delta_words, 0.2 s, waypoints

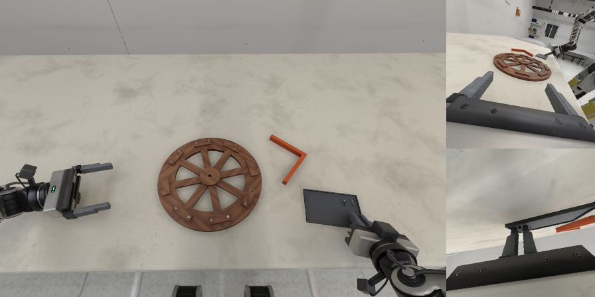R 350 526 167, 17 63 76, -97 0 23, 11. L -308 480 241, 96 11 27, 27 0 -96, 109. Base. Head 0 53. Camera 545, 0 80 60, 100 0 0

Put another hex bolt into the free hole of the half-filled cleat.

R right 0 close 11 B500500500 E500500
